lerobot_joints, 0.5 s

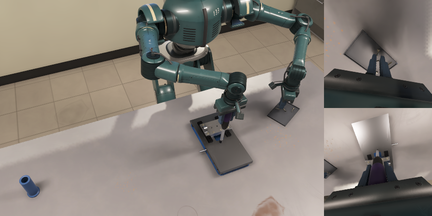R joints 97 18 -96 75 -79 90 -125, 517 -69 191, -6 1 -100, 2 -100 -1, 34. L joints 63 62 -79 103 -105 80 -81, 430 312 33, 0 -1 -100, -84 53 0, 11. Torso joints 351. Base. Camera 1119 -560 1091, -62 23 -75, 35 94 0
{"right_j1.pos": 97.5, "right_j2.pos": 18.4, "right_j3.pos": -95.9, "right_j4.pos": 75.1, "right_j5.pos": -79.2, "right_j6.pos": 90.3, "right_j7.pos": -124.7, "right_grip.pos": 31, "left_j1.pos": 63.3, "left_j2.pos": 62.2, "left_j3.pos": -79.1, "left_j4.pos": 103.3, "left_j5.pos": -104.7, "left_j6.pos": 80.3, "left_j7.pos": -81.1, "left_grip.pos": 10, "t1.pos": 351.1, "forward.pos": 0.0, "left.pos": 0.0, "turn_left.pos": 0.0}

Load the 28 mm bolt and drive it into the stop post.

{"right_j1.pos": 96.9, "right_j2.pos": 18.3, "right_j3.pos": -96.3, "right_j4.pos": 75.0, "right_j5.pos": -79.3, "right_j6.pos": 90.0, "right_j7.pos": -124.3, "right_grip.pos": 0, "left_j1.pos": 62.4, "left_j2.pos": 61.4, "left_j3.pos": -79.7, "left_j4.pos": 103.1, "left_j5.pos": -105.8, "left_j6.pos": 79.2, "left_j7.pos": -81.5, "left_grip.pos": 10, "t1.pos": 350.7, "forward.pos": 0.0, "left.pos": -0.1, "turn_left.pos": 0.0}
